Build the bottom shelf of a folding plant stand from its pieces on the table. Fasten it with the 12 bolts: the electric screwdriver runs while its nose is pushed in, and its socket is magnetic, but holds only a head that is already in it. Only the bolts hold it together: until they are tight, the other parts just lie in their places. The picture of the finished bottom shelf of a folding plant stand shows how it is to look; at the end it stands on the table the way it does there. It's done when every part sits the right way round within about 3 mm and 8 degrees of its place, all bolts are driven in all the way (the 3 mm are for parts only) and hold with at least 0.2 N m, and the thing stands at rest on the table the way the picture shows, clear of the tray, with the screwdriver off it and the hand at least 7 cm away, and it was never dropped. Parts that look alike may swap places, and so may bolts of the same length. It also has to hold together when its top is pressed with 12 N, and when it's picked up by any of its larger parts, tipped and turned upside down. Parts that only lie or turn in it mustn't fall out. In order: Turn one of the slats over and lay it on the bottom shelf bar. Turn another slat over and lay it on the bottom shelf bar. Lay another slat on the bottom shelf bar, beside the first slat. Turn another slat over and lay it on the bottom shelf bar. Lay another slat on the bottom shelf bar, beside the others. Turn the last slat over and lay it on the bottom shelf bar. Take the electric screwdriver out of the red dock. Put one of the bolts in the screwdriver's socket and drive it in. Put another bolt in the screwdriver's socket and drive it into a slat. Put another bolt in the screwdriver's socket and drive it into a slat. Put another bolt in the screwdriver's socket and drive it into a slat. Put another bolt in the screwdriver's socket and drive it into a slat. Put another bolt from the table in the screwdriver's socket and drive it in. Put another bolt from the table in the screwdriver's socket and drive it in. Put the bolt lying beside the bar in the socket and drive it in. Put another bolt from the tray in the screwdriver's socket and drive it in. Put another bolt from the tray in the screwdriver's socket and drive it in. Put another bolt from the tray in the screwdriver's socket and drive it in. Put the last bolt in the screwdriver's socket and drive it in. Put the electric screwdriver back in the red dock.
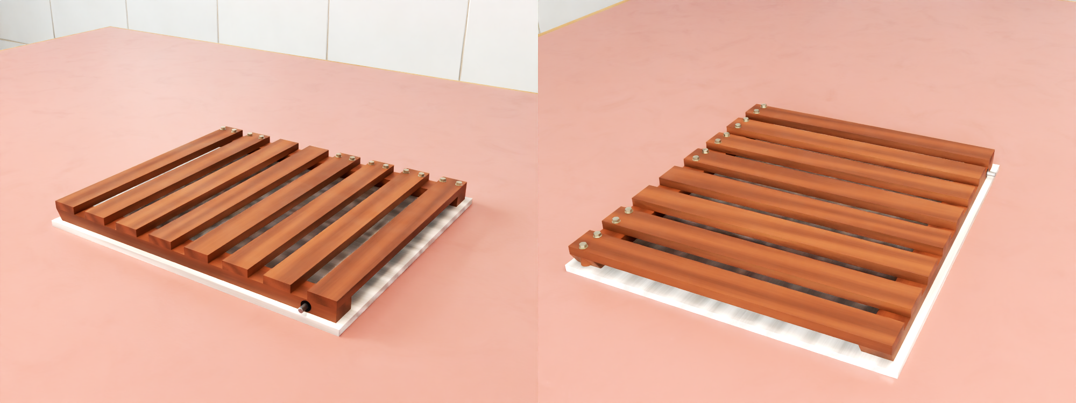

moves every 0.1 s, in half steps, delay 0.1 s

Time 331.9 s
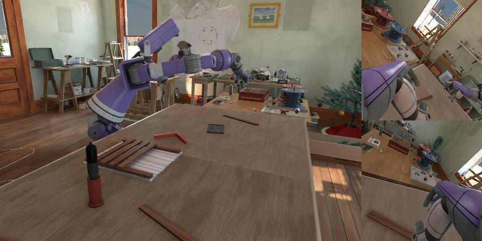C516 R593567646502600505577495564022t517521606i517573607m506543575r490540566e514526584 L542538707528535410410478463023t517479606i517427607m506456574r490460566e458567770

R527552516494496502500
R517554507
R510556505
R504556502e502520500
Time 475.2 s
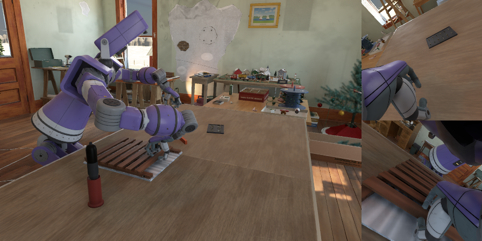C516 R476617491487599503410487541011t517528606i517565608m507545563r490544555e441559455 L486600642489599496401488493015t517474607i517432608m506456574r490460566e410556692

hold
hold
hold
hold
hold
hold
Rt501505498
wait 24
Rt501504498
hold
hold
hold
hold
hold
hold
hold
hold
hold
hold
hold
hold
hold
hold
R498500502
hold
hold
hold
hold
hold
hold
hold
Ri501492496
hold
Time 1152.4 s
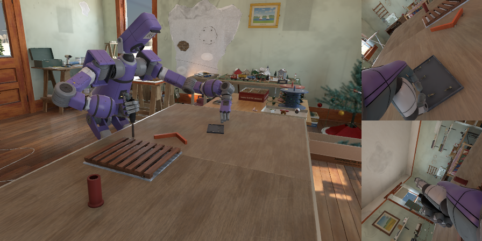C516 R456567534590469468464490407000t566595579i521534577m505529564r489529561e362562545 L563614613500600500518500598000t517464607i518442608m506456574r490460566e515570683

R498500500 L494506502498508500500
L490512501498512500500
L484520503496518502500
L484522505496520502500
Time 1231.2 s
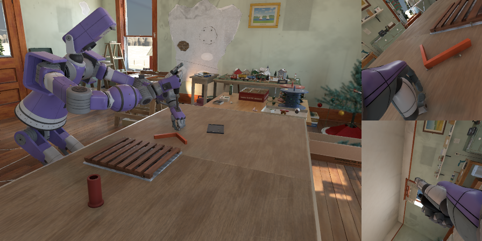C516 R499533562545458579583488446000t566595579i521534577m505529564r489528561e400556494 L496620591502600497446504584000t518464606i519442608m506456574r490460566e430568665

L500512500
hold
hold
Li499500500
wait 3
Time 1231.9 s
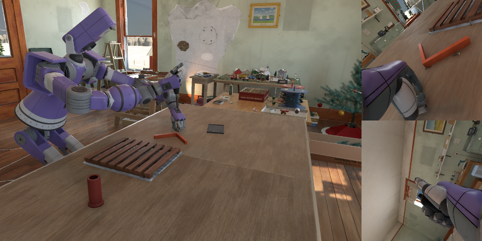C516 R499533562545458579583488446000t566595579i521534577m505529564r489528561e400556494 L496622590502600497447504584000t518464606i518442608m506456574r490460566e430569664

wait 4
L500500502t500496500i500505500
hold
Li501505500
Lt500497500i501504500
Lt500497500
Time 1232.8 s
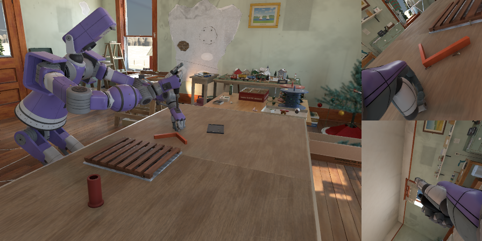C516 R499533562545458579583488446000t566595579i521534577m505529564r489528561e400556494 L496622591502600497447504584000t518460606i519446608m506457574r490460566e430569664

L500502500t500501500i500501500
Lt500499498i500502498m500500499r500500499
Lt500498497i500504497m500500497r500500497
Li500503498
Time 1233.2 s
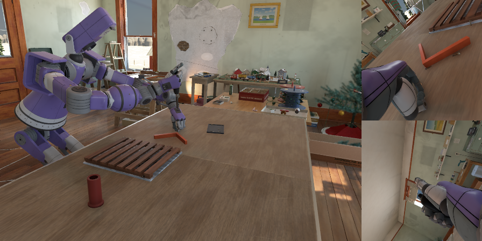C516 R499533562545458579583488446000t566595579i521534577m505529564r489528561e400556494 L496622591502600497447504584000t517460606i519447608m506456574r490460565e430569664

Lt501496498i501504498m500500497r500500497
Lt501495498m500500497r500500497
Li501505498m500500497
L500498500m500500497r500500497
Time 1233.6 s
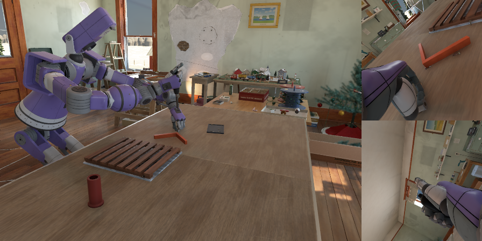C516 R499533562545458579583488446000t566595579i521534577m505529564r489528561e400556494 L496622591502600497447504584000t518460605i519447607m506456570r490460561e430569664

L500496500t501495498m500500497r500499497
L500488498i501505497m500500497
L498482498m500500497r500499498
L498478498m500500497r500499498
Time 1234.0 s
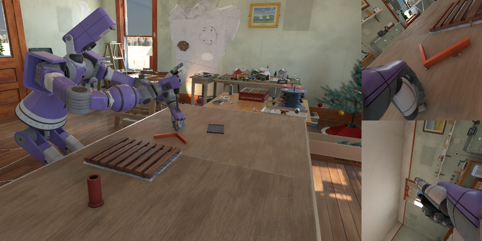C516 R499533562545458579583488446000t566595579i521534577m505529564r489528561e400556494 L496620590502600497447504585000t518460606i520448608m506456566r490459558e430569664

L500478500m500499498
L502482500m500499498r500499499
Lr500499499
hold
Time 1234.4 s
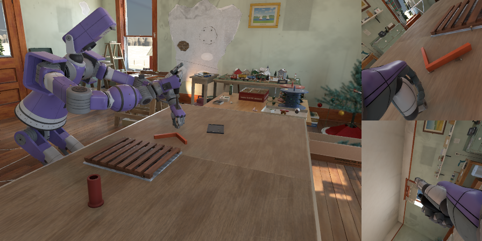C516 R499533562545458579583488446000t566595579i521534577m505529564r489528561e400556494 L496617590502600497447504584000t518460606i520448608m506455563r490458556e431567665

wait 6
Lt501491495i501508495
hold
Lt501490494i501509494
hold
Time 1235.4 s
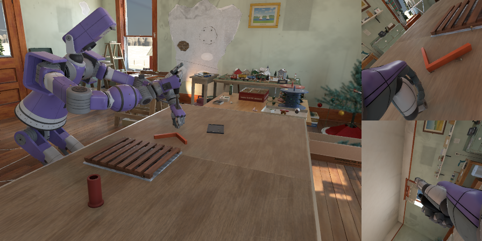C516 R499533562545458579583488446000t566595579i521534577m505529564r489528561e400556494 L496616590502600497447504584000t518460606i520448608m506455563r490457556e431567665

hold
hold
hold
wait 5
L500496500
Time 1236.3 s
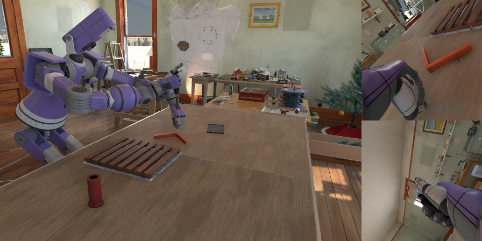C516 R499533562545458579583488446000t566595579i521534577m505529564r489528561e400556494 L496616590502600497447504584000t518460606i521448608m506455563r490457556e431567665

L500482502t502490494
L498470502500502498500
L494460506501510492500
L491460507501518486500
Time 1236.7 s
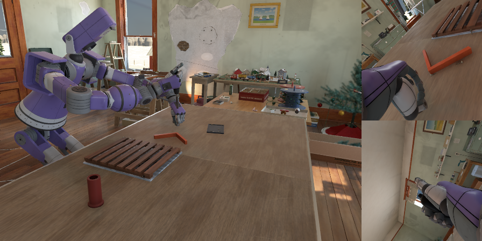C516 R499533562545458579583488446000t566595579i521534577m505529564r489528561e400556494 L495612591503600497448504585000t518460606i521448608m506455563r490457556e431566666

L489470509501524482500e496486526
L487486509502528480500
L485492509502528480500
L485492509502528480500
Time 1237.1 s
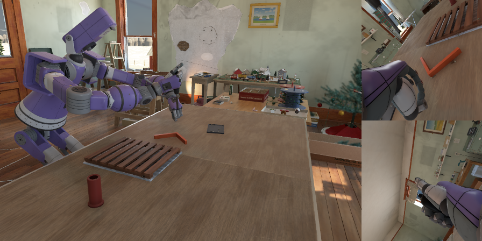C516 R499533562545458579583488446000t566595579i521534577m505529564r489528561e400557494 L494607592515599496463509592000t518460606i521448608m506455563r490457556e430564671

L487490509502528478500
L489490509502528478500
L487492509502528480500
L487492511502528480500
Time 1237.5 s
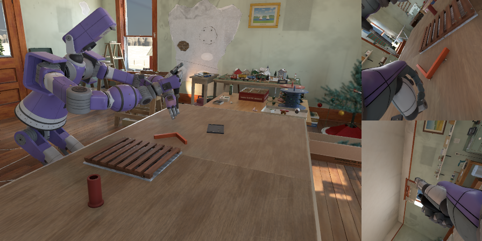C516 R499533562545458579583488446000t566595579i521534577m505529564r489528561e400556494 L491604594531595492488512598000t518460606i521448608m506455563r490457556e427564676

L489490511502530478500
L489492513502528478500
L487494511502528480500
L489492511502528480500
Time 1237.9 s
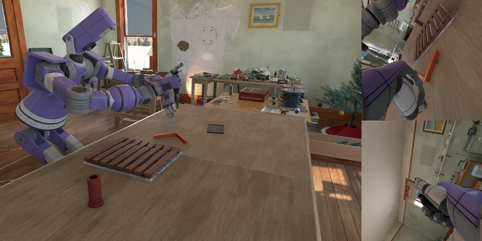C516 R499533562545458579583488446000t566595579i521534577m505529564r489528561e400556494 L489602596544589486510511599000t518460606i521448608m506455563r490457556e424565681

L489490511502530478500t503490494
L489492511502528478500
L489492511502528478500
L489492511502528480500
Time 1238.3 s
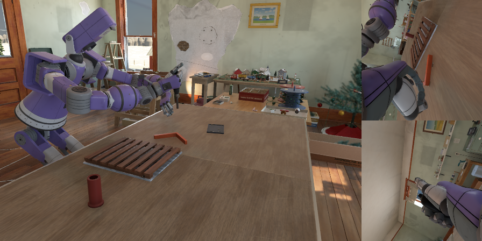C516 R499533562545458579583488446000t566595579i521534577m505529564r489528561e400556494 L487600599554581476532506594000t518460606i521448608m506455563r490457556e422565684

L489492511502528480500e491496513
L489492511502528478500
L489490511502530478500
L489492513502530480500
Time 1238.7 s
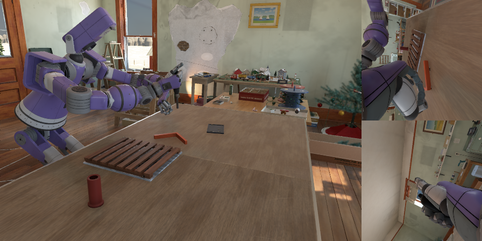C516 R499533562545458579583488446000t566595579i521534577m505529564r489528561e400556494 L485598600559573467550499587000t518460606i521448608m506455563r490457556e419565687

L489492513502528480500
L491492513502528478500
L491490511502528478500
L491492511502526480500
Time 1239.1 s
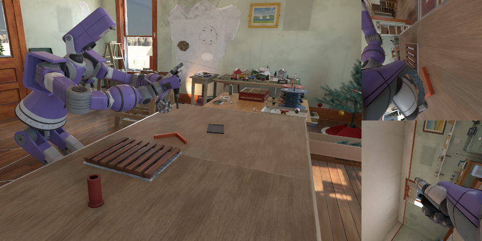C516 R499533562545458579583488446000t566595579i521534577m505529564r489528561e400556494 L483596602562564454566489574000t518460606i521448608m506455563r490457556e417566689

L493494508501520486500
L496498504501512490500
L498500502
L500498502500502498500
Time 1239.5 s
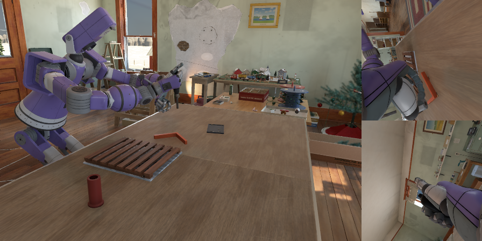C516 R499533562545458579583488446000t566595579i521534577m505529564r489528561e400556494 L482595604561557445575480563000t518460606i521448608m506455563r490457556e416566690

hold
hold
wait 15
Lt503490494
hold
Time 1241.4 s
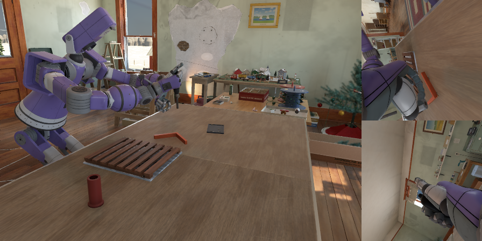C516 R499533562545458579583488446000t566595579i521534577m505529564r489528561e400556494 L482594604561557445575480563000t518460606i521448608m506455563r490457556e416566690

hold
hold
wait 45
R500498504
R503500512504496502500
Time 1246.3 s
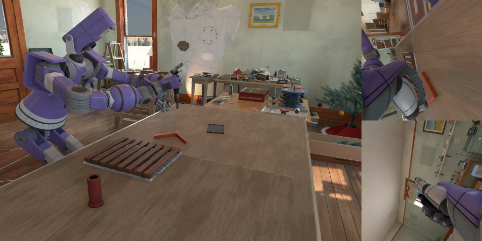C516 R499533562545458579583488446000t566595579i521534577m505529564r489528561e400556494 L482594604561557445575480563000t519460606i521448608m506455563r490457556e416566690

R506500527510490503500
R513502545516482505500
R515502559521478508500
R517500564523476508500e532516549
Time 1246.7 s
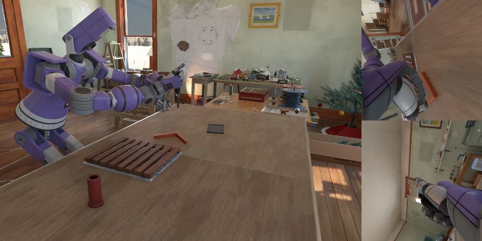C516 R500533568540453579587493452000t566595579i521534577m505529564r489528561e403558498 L482594604561557445575479563000t519460606i521448608m506455563r490457556e416566690

R519502566523476508500 L500500500
R519504564523476508500e532512557
R517508562523476508500
R513512561522480506500
